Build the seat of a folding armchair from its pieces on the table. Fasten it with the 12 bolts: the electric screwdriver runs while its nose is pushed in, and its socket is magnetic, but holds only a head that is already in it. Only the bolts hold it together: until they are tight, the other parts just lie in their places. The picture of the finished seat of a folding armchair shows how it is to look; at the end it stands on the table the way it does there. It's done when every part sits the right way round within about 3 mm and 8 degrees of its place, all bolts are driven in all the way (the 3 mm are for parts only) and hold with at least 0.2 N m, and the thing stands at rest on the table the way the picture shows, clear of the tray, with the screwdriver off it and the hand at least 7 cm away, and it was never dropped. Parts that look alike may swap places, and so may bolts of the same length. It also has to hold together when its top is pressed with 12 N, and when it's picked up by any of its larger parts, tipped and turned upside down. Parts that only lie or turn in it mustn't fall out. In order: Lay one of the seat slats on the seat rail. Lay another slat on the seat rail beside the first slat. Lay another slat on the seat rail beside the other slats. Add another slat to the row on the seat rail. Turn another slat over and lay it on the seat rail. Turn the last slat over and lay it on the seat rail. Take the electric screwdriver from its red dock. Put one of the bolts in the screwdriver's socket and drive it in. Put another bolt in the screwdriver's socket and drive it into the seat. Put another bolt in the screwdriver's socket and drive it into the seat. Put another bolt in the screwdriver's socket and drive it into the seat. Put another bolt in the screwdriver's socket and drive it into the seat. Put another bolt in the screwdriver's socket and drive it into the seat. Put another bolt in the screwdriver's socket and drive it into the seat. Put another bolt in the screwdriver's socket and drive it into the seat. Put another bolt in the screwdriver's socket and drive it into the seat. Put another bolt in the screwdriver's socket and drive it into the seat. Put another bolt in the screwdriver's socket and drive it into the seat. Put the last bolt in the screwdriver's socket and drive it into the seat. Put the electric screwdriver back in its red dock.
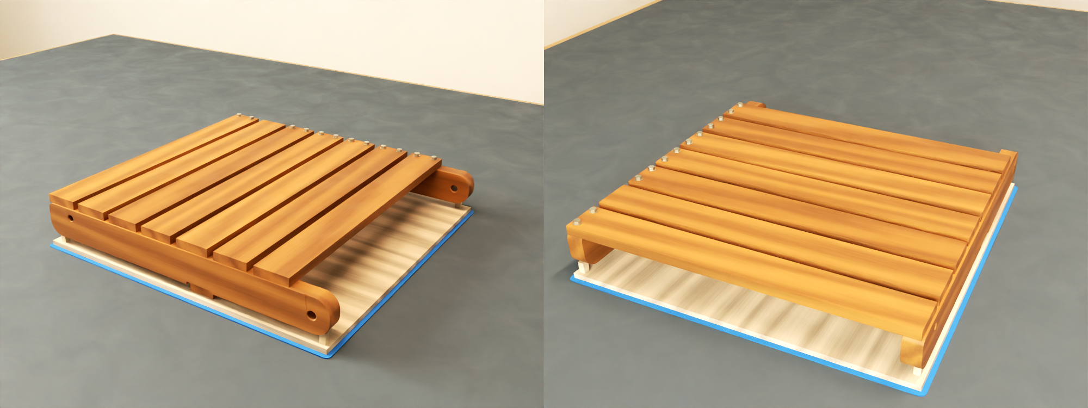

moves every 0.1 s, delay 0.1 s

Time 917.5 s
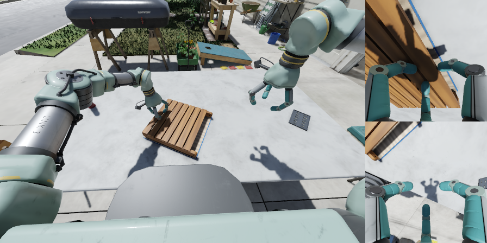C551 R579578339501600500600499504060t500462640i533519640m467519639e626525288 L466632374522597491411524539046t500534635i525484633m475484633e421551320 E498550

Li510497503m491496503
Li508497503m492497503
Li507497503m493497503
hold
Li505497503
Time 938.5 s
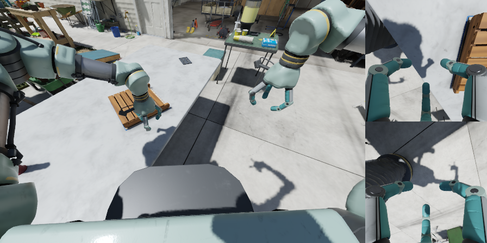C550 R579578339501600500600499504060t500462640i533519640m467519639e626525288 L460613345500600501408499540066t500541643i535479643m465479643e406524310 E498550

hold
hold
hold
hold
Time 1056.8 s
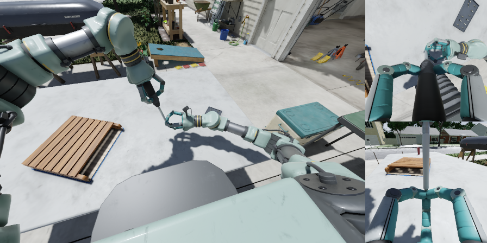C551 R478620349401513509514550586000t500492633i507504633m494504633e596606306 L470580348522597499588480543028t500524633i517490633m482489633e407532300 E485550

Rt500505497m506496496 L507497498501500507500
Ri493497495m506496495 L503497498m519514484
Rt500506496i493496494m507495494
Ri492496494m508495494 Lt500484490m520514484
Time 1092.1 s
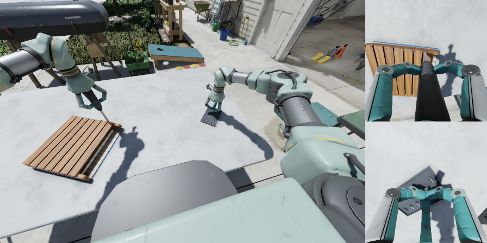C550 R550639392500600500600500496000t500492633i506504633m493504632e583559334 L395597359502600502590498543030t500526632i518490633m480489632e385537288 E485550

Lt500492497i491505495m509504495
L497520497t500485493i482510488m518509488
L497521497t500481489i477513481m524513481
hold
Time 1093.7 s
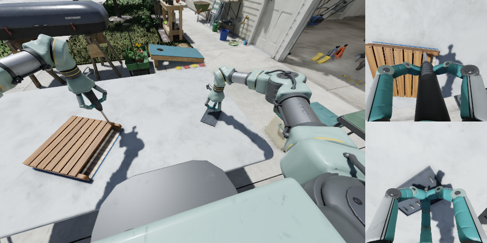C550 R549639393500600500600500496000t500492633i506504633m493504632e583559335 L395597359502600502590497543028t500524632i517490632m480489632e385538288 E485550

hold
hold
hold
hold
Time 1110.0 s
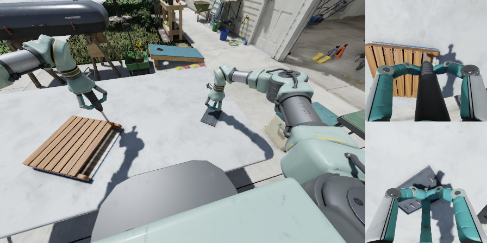C550 R550636392500600500600500497000t500492633i506504633m493504632e583558334 L395598359502600502590498543029t500525633i517490633m480489633e386534288 E485550

R476482483502490515500 L499495496i499500499
R468487477504486520500 L499494496
R464492473505485523500 L500495496t500492497i492504495m509504495
R462493472506484524500 L500496497t500485492i484509488m517509489
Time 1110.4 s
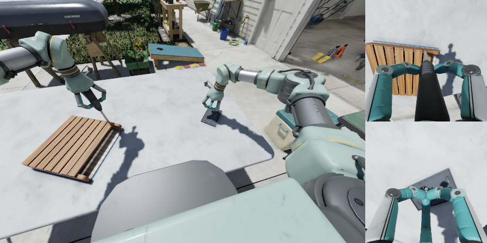C551 R540631386480598502598519511000t500492633i506504633m493504632e592556330 L395596357502600501590498543031t500526633i518490633m479489633e387533287 E485550

R461493472508484524500 L500496498t500480488i477513481m523513482
R460493472509484524500 L500494498
R460493472510485524500 L500489498
R461491472511486524500 L501482498
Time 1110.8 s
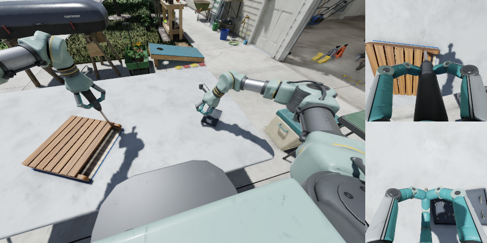C551 R526629377454589504585542531000t500492633i506504633m493504632e601563324 L395596357502600501590498543028t500524633i517490632m480489632e387532286 E485550

R461491472513487524500 L501478499
R461492472514488524500 L501475500i479514482
R462494472514489524500 L503477499
R462495472515490524500 L509485498500500498500
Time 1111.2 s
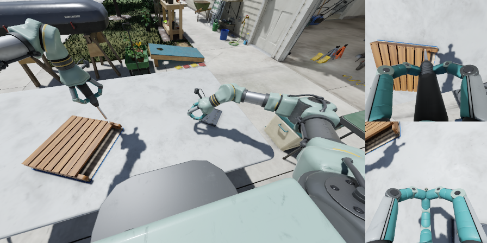C551 R508625365426567507558559555000t500492633i506504632m493503632e606572318 L396588358502600501590498543028t500523633i517490632m480489632e388528287 E485550

R461495472516491524500 L519491495500500495500i479513482
R460494473517492523500 L532492492499500491500
R461493474517493523500i495497497 L544490490499500488500
R462491474517494522500i495497496 L552489489499500486500m522513483
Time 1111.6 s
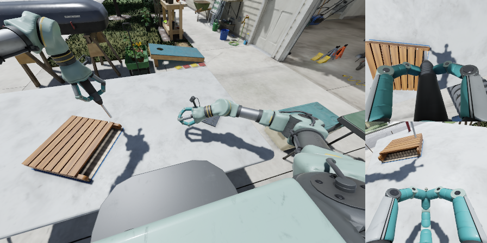C551 R493623356408539508532560573000t500492633i506504632m493503632e606586313 L404584356510600500590491543028t500523633i517490632m480489632e388526286 E485550

R467493478515496519500t500504498i495497497 L554488489500500485500
R475494484512498514500 L552488489500499485500
R484497490507499509500 L551487490499499485500
L552487491499500485500i479513483
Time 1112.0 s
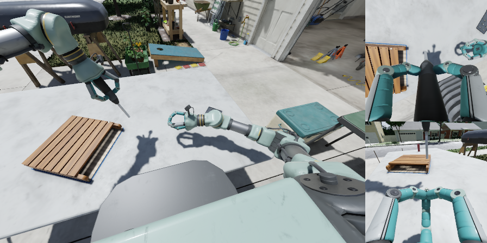C551 R481620349402516508515551585000t500493633i506504633m493504632e599603306 L425580353528596500586475544028t500523633i517490632m480489632e387528286 E485550

R498499497501500502500m505497497 L554486491499500485500t500483488
L554487490500500485500
L550490489499500486500m521513483
L542495491499500489500i480513483
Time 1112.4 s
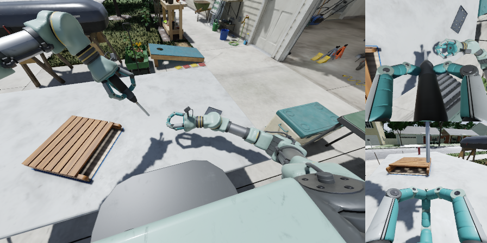C551 R480620348401513508514550585000t500493633i506504633m493504632e597606304 L446576350546589499580459544028t500523633i517490632m480489632e388531287 E485550

L530500493500499492500
L518504496t500483489m521513484
L508504498500500498500
hold
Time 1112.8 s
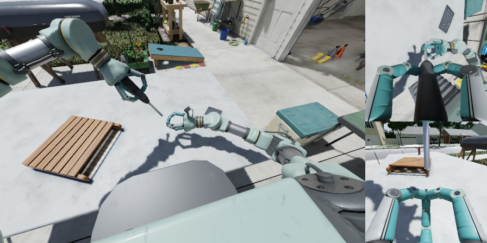C551 R480620348401513508514550585000t500493633i506504633m493504632e597607304 L456577348554584499576452545028t500523633i517490632m480489632e388536289 E485550

Li480513484
hold
hold
hold
hold
Li481513484m520513484
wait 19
Lt500483488
hold
Lm520513485
hold
hold
hold
hold
hold
Li481513485
hold
hold
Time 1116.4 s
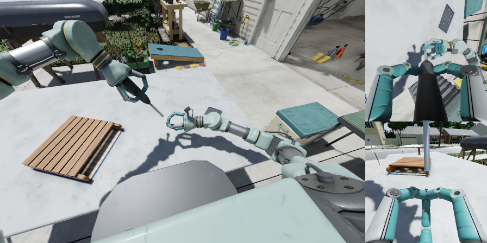C551 R480620348401513508514550585000t500493633i506504633m493504632e597607304 L457577348554584498576452545028t500523633i517490632m480489632e389537290 E485550

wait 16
Li482514485
hold
hold
hold
L501498499m519513485
L503501501499500501500
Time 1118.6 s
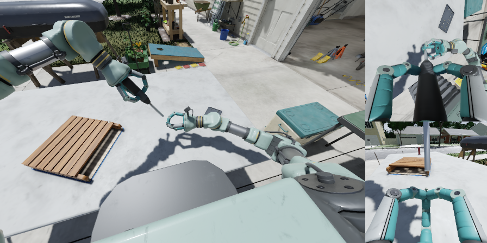C551 R480620348401513508514550585000t500493633i506504633m493504632e597607304 L457577348554584498576452545028t500523633i517490632m481489632e389537290 E485550

L505505503498500502500
L506507502
L505507500
L504506498
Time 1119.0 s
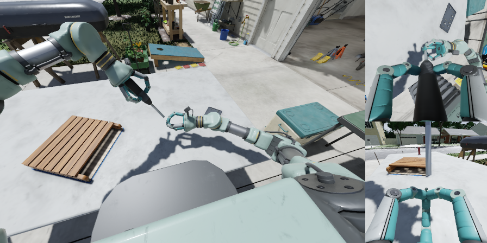C551 R480620348401513508514550585000t500493633i506504633m493504632e597607304 L458579349553585497576454546028t500523633i517490632m481489632e391537292 E485550

L503505498
L502504498
L502502498500501501500
L502501498
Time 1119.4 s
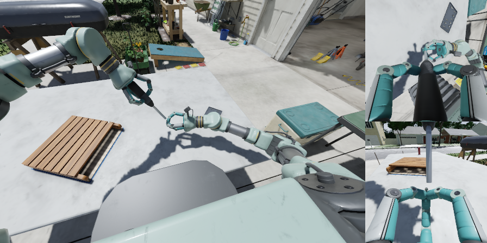C551 R480620348401513508514550585000t500493633i506504633m493504632e597607304 L460582349553585497576454546028t500523633i517490632m481489632e392539292 E485550

L502500499500500502500
L502499498
L502497498
L502497498501500501500
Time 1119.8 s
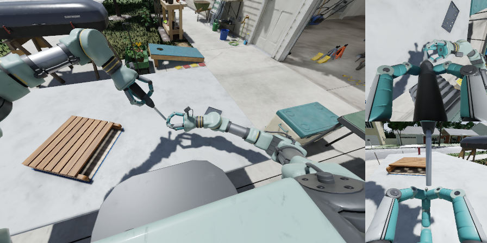C551 R480620348401513508514550585000t500493633i506504633m493504632e597607304 L461583349551586496578456545028t500523633i517490632m481489632e392539293 E485550

L503497498501500502500
L504497497500500503500
L506495497500500504500m519514485
L509494498501500507500
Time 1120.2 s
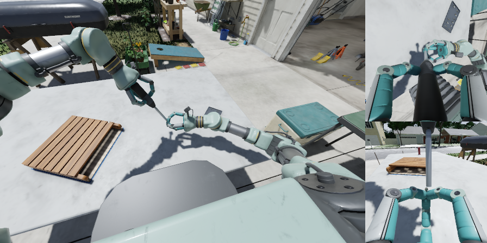C551 R480620348401513508514550585000t500493633i506504633m493504632e597607304 L462583349549587497578458545028t500523633i517490632m481489632e393538293 E485550

R500498499 L512493498501500509500
L515492498501500511500
L516492497501500513500
L517492496501500513500
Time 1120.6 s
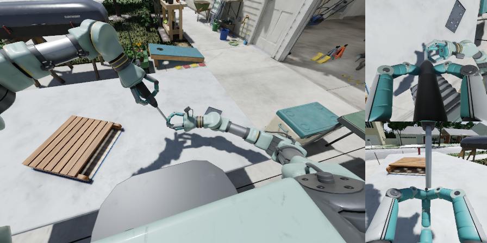C551 R480620348401513508514550585000t500493633i506504633m493504632e597606304 L466581349539592497583466545028t500523633i517490632m481489632e399532296 E485550

L517492496501500513500
Ri495496496 L516493497502500512500i482513486
L513494497502500511500
L509496497501500508500
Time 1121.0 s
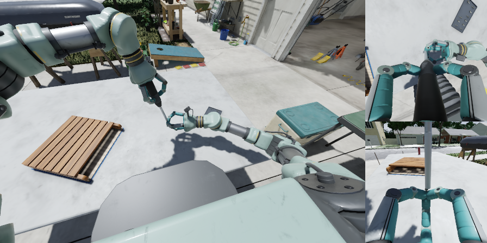C551 R480620348401513508514550585000t500493633i506504633m493504632e597606304 L472579348523597499587480544028t500523633i517490632m481489632e409524299 E485550

L505497497500500505500
L502498498500500503500
hold
hold
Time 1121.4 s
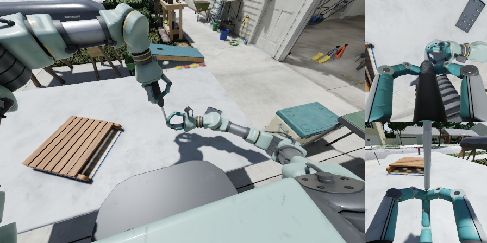C551 R480620348401513508514550585000t500493633i506504633m493504632e597606304 L474579348515599499589487544028t500523633i517490632m481489632e414521301 E485550

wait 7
L499499498
hold
hold
hold
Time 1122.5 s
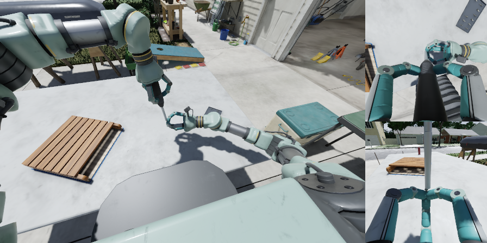C551 R480620348401513508514550585000t500493633i506504633m493504632e597606304 L475579348514599499589488544028t500523633i517490632m481489632e414521301 E485550

hold
hold
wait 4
L500498501499499500500
L503499506495497502500
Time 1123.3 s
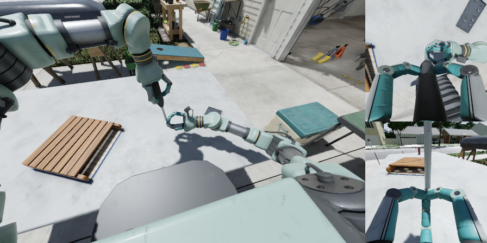C551 R480620348401513508514550585000t500493633i506504633m493504632e597606304 L475579348514599499589488544028t500523633i517490632m481489632e414521301 E485550

L507499509492494505500t500483487
L512498509492492509500
L515498504495490512500
L517497497501489514500
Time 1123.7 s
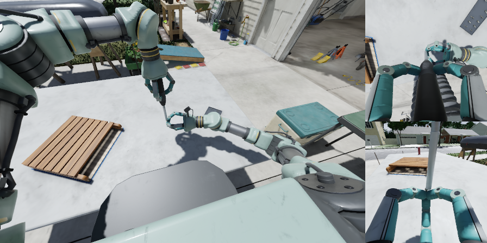C551 R480620348401513508514550585000t500493633i506504633m493504632e597606304 L478579351507599491585499552028t500523632i517490632m481489632e425520303 E485550

L514497489507488513500m518514486
L508498483513487509500t500483488
L500499480515487502500
Rt500504497 L491500480514487494500i483513487
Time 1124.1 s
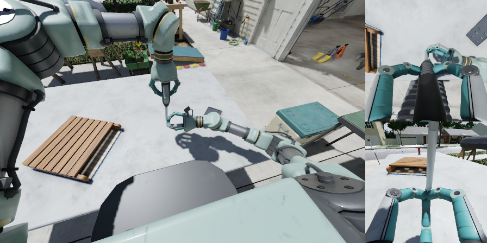C551 R480620348401513508514550585000t500493633i506504633m493504633e596606304 L482579348493600501575505566028t500524632i517490632m480489632e432516304 E485550

R498498499t500505497i494496495m506497496 L484499485510488488500
Ri494495495 L480499493503488485500m518513486
Rt500505496i493495494m507496495 L481498502495487485500
L487498511488487489500
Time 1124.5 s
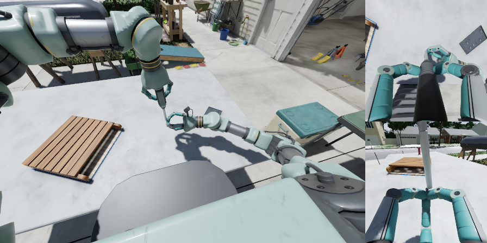C551 R480620348401513508514550585000t500493633i506504633m493504633e597607304 L477579344506599511563488577028t500524632i517490632m480489632e416517300 E485550

L495498516485487496500
Rt500505497i494495495m506497496 L506499517485488504500
Rt500504497i495496496m505497496 L515498512489488510500
L520498503496488514500
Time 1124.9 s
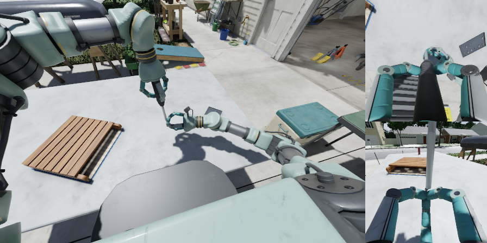C551 R480620348401513508514550585000t500493633i506505633m493504633e597607304 L476579350509599494548501588028t500524632i517490632m480489632e419521302 E485550

L519498493504488515500
Rm505497497 L514498485511488512500
L505499480514487506500
L495499479515487498500
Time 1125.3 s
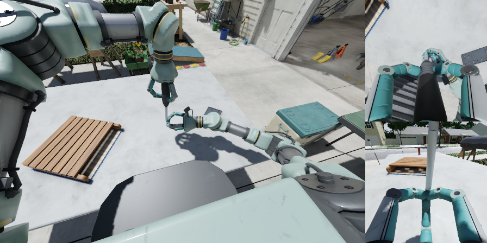C551 R480620348401513508514550585000t500493633i506505633m493504633e596607304 L483579348492600500533503594028t500524632i517490632m480489632e432516304 E485550

L487499483512487491500
Rm506497496 L481499491506487486500
L482498500499487486500
Ri494495495 L490497509492487492500
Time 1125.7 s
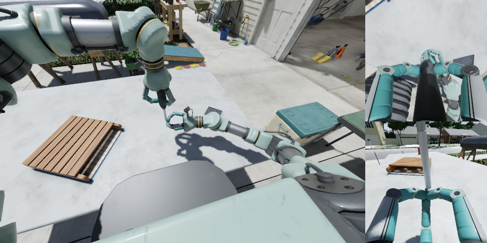C551 R480620348401513508514550585000t500493633i506505633m493504633e596607304 L479579343500599512518488598028t500524632i517490632m480489632e418517301 E485550

L500497512489488498500
Ri495496496 L508497508493489504500
L509496502497491505500
Rm505497497 L505495498500494504500
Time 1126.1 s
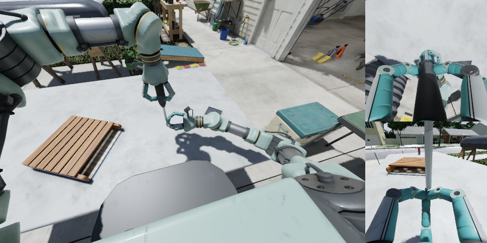C551 R480620348401513508514550585000t500493633i506504633m493504633e597607304 L479579347503600502499498600028t500524632i517490632m480489632e420519302 E485550

R499498498 L500494498
L497494498i484513487
R499499499 L498495499
hold
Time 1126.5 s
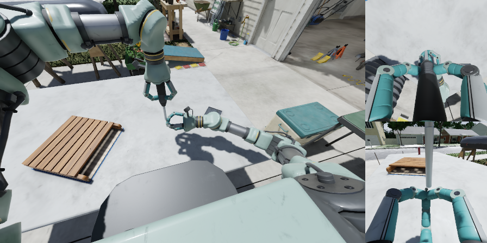C551 R480620348401513508514550585000t500493633i506504633m493504633e597606304 L479578347501600503496497600028t500524632i517490633m480489632e423517302 E485550

hold
hold
hold
hold
hold
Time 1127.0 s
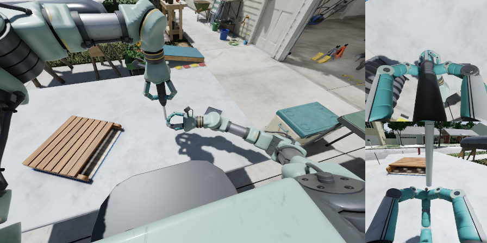C551 R480620348401513508514550585000t500493633i506504633m493504633e596607304 L479578347501600503496497600028t500524632i517490633m480489632e423517302 E485550

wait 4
L499497498
L499496498
hold
L500496499
hold
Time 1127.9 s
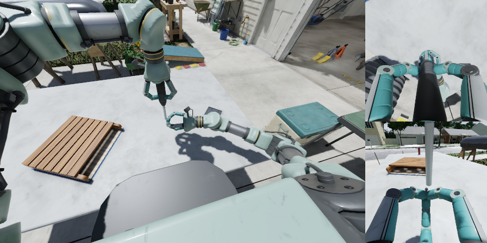C551 R480620348401513508514550585000t500493633i506504633m493504633e597607304 L479577347501600503496497600028t500524632i517490633m480489632e423517302 E485550

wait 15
Rt500504498
hold
hold
hold
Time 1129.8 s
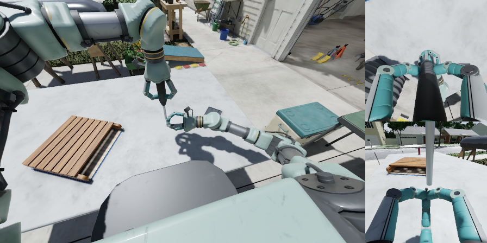C551 R480620348401513508514550585000t500493633i506505633m493504633e597607304 L479577347501600503496497600028t500524632i517490633m480489632e423517302 E485550

Rt500504497
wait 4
L498498498500502499500
L495498498500505498500
L491497499500511495500
L485496499500519491500m518512486
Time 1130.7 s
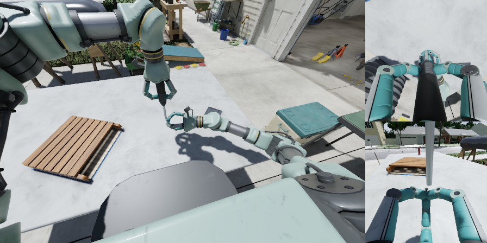C551 R480620348401513508514550585000t500493633i506505633m493504633e596607304 L479577347502600502498498600028t500524632i517490633m480489632e422517302 E485550

R499493499 L480495499501525488500
R499483499 L477496498503529487500
R499483500 L476496499504530486500
R499499501 L476495500505530486500
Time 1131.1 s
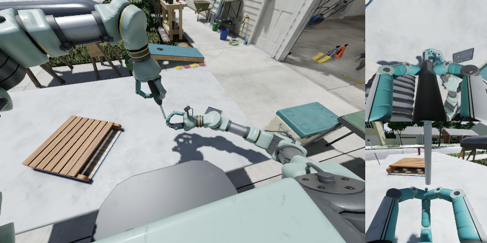C551 R480618348401513508514550585000t500493633i506505633m493504633e597605305 L473576347516599501527495596028t500524632i517490633m480489632e411521299 E485550

R498513501 L476495501506530485500
R498512500 L476495501508530485500
L476496501509529485500
L476495500511528485500
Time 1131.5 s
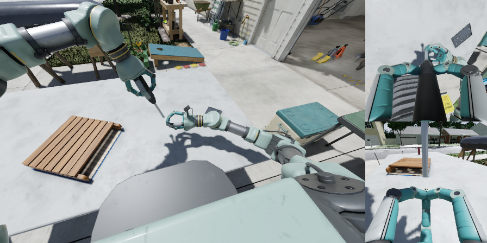C551 R480620349401513508514550585000t500493633i506505633m493504633e596607304 L464575348535594498560479577028t500523632i517490633m481489632e399527295 E485550

L479497499511525486500
L486501499510520489500
R500498499 L493505499507514493500
L500506499
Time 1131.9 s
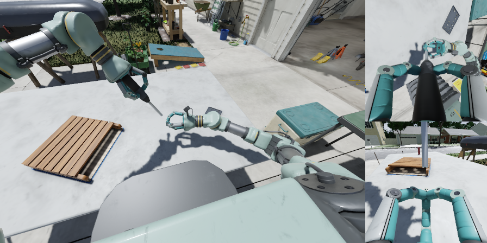C551 R480620349401513508514550585000t500493633i506505633m493504633e596607305 L456575348550586497576458550028t500523632i517490633m481489632e391534291 E485550

L502504498
Lt500484489
L501499498
hold
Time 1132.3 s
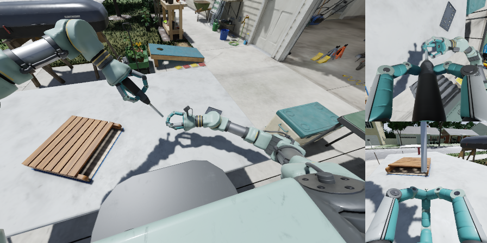C551 R480620349401513508514550585000t500493633i506505633m493504633e596607304 L456578348552585496577454544028t500523632i517490633m481489632e390536290 E485550

hold
hold
hold
hold
hold
hold
hold
hold
hold
hold
hold
hold
Lm517513487
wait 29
Li483513486
hold
hold
hold
hold
hold
hold
hold
hold
hold
hold
hold
L500499499
L503501502499500501500
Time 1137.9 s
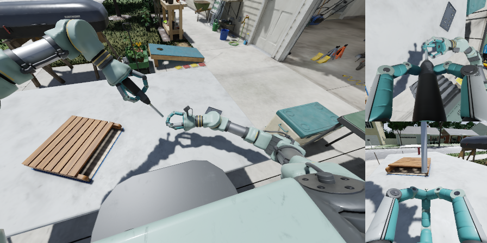C551 R480620349401513508514550585000t500493633i506505633m493504633e596607305 L457578348552585496577454544028t500523632i517490633m480489632e390536291 E485550

L505504504499500502500
L506505503
L504505500
L502505498
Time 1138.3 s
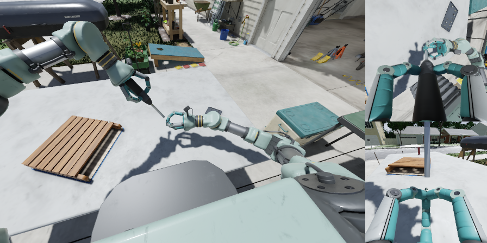C551 R480620349401513508514550585000t500493633i506505633m493504633e596607304 L458580350551586495578456545028t500523632i517490633m480489632e393537292 E485550

L501505498
L501503498
L502502498500500501500
L502501498
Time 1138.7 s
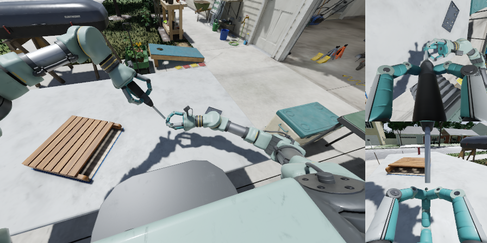C551 R480620349401513508514550585000t500493633i506505633m493504633e596607305 L459582350551586495578456545028t500523632i517490633m480489632e393538293 E485550

L502500498500501502500
L503498498
L503497498501500502500
L503497499
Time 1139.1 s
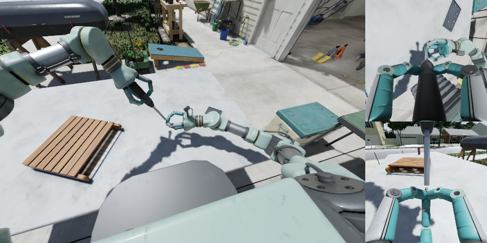C551 R480620349401513508514550585000t500493633i506505633m493504633e596607304 L460583350549587495579458544028t500523632i517490633m480489632e394538293 E485550

L503496499501500502500
L504495498500500503500
L506493497500500505500
L510493497501500507500
